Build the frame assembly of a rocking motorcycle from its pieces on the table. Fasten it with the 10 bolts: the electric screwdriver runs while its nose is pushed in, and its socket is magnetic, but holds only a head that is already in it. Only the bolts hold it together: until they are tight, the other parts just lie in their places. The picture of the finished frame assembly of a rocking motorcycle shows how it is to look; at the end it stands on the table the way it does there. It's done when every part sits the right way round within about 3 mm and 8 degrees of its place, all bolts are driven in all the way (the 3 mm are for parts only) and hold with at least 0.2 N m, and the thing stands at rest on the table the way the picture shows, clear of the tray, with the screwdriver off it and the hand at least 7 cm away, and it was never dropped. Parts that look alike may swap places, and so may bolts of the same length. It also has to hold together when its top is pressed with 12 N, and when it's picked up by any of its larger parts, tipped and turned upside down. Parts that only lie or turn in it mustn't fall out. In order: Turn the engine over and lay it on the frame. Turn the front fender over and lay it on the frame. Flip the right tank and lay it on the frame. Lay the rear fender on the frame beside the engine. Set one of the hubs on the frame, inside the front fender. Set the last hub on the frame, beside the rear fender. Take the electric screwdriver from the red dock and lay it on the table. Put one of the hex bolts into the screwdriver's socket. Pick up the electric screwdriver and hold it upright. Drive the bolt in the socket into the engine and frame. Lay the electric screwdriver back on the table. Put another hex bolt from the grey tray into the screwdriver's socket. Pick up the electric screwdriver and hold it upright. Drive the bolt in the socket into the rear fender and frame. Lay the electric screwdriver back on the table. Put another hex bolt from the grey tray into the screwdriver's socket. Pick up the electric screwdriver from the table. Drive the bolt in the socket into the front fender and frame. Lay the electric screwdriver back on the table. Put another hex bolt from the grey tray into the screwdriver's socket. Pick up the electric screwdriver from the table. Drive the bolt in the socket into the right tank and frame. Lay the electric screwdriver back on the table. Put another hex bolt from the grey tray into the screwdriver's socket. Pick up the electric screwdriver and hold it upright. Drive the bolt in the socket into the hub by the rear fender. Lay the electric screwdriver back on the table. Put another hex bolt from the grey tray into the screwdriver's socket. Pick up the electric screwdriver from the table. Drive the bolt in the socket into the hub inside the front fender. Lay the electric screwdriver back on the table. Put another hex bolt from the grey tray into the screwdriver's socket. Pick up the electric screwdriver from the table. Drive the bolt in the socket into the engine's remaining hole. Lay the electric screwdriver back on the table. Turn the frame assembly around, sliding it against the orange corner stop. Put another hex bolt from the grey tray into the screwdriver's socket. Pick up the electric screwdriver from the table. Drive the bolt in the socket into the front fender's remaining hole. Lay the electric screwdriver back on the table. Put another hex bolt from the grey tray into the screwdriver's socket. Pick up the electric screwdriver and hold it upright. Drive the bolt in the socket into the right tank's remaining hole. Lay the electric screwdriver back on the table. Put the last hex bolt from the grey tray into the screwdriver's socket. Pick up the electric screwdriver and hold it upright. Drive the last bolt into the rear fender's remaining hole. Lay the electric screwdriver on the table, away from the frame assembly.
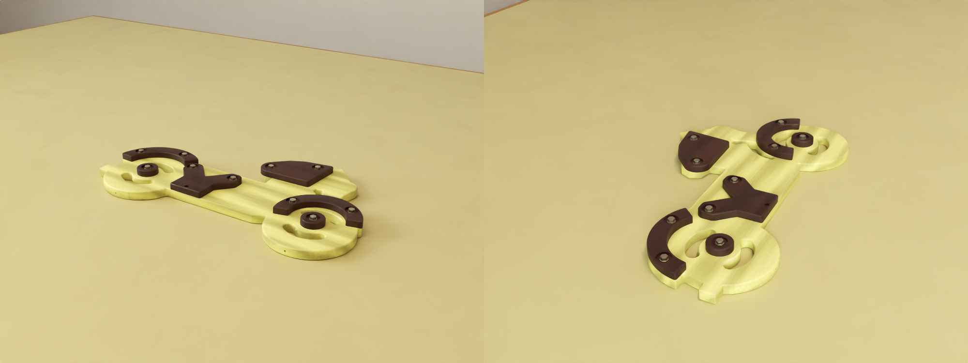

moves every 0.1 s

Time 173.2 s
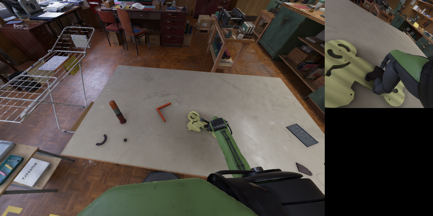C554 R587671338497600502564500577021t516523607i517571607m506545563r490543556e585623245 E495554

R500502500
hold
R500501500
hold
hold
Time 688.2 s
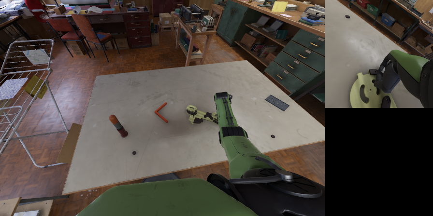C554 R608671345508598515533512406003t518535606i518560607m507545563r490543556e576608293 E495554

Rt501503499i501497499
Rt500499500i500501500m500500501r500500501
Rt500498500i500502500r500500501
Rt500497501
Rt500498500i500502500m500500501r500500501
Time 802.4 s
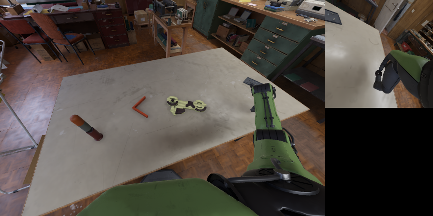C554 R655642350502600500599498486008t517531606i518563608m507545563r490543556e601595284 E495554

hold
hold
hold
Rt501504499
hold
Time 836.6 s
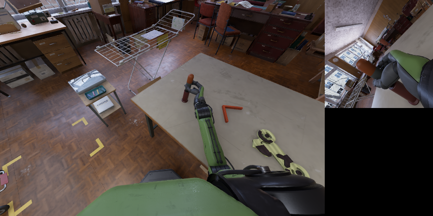C554 R544614381435500576576502565027t515525624i524566625m506567625r490540563e564629259 E495554

Rm499486495
Rr500500497
R500496500500500500500
R500489500r500501497
R500478500
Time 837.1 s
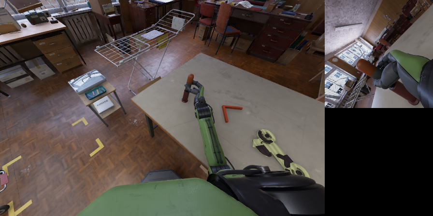C554 R545612381435501576576503565026t514525624i524565625m506567625r490541558e564629259 E495554

R499468499500501500500t504529490r500501498
R498463499r500501498
R498462500501501500500r500501499
R499463500501501500500r500502499
R500464500500502500500
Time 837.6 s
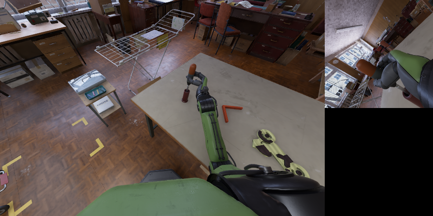C554 R544595381436500577577502564026t514525624i524565625m506567625r490543556e566627264 E495554

R500465499
R500466499500502500500
R499475500
R499487500
hold
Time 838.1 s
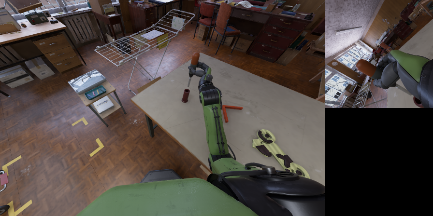C554 R544582381439501579579503561026t514525624i524565625m506567625r490544555e566625271 E495554

Rt505528490
hold
hold
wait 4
Rt506528490
hold
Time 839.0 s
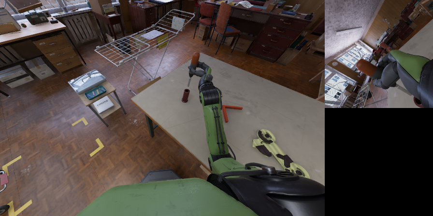C554 R544582381439500579579503561026t514525624i524565625m506567625r490544555e566625271 E495554

hold
hold
Rt504528490
hold
hold
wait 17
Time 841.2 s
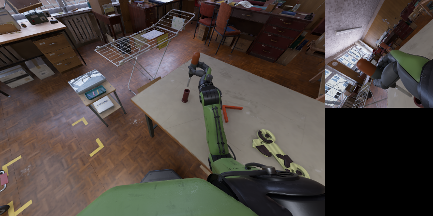C554 R544582381439500579579503561026t515525624i524565625m506567625r490544555e566625271 E495554

Rt503528490
hold
Rm499486494
hold
Rt505528490
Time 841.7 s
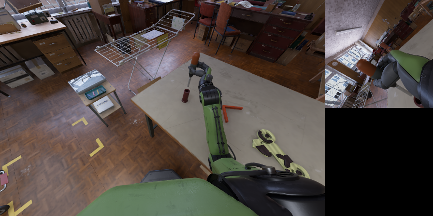C554 R544582381439500579579503561026t514525624i524565625m506567625r490544555e566625271 E495554

hold
hold
hold
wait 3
R501496500501500500500
R505488501503500499500
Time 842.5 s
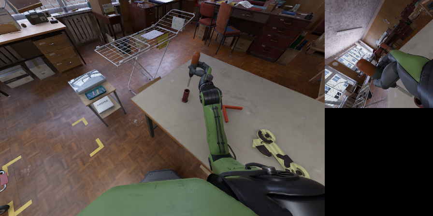C554 R545581382439500579579502561026t515525624i524565625m506566625r490544555e566625271 E495554

R510480501505501499500
R512475501506501499500
R511476501505501500500
R506485500503500500500
hold
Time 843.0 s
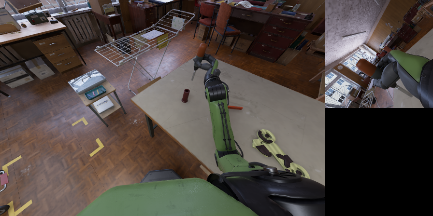C554 R549571382439494579580497561026t515525624i524565625m506566625r490544555e572622274 E495554

hold
R500499500500500500500
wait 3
R501499499 B500500498
R503499498 B500500493
R507499497500501500500 B500500487
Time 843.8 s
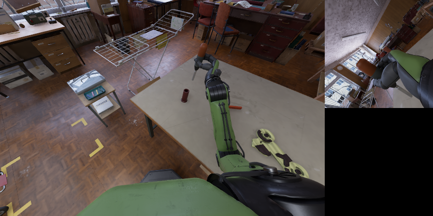C554 R550571382440494579580497560026t515525624i524565625m506566625r490544555e573621274 E495554

R511498496 B500500482
R514498496499501500500 B500500477
R514498496499502500500 B500500472
R513498495 B500500468
R512498495499501500500m500487495 B500500463
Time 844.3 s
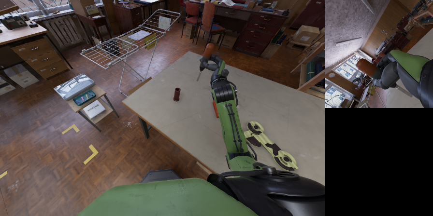C554 R557571380441495581581497559026t515525624i524565625m506566625r490544555e581618273 E495554

R512498496499501500500 B500500458
R513497496499502499500 B499500453
R513497496 B499500448
R512497495499502500500 B499500443
R512498495 B500500440
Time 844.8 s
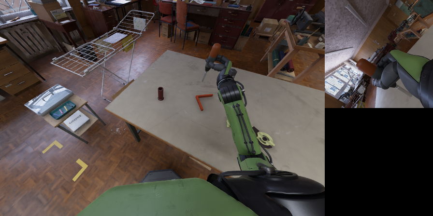C554 R564570378444497583583498556026t515525624i524565625m506566625r490544555e590614271 E495554

R511498496499502500500 B500500436
R510498497 B499500433
R509497497499502500500 B499500429
R508497496 B499500426
R508497496499501500500 B499500423
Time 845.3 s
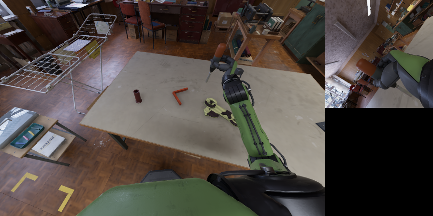C554 R569570377446499584584499554026t515525624i524565625m506566625r490544555e597609269 E495554

R507498497499501500500 B499500420
R506497497499501500500 B499500418
R505498497499501500500 B499500416
R505498498499501500500 B499500414
R505498498499501500500 B500500412
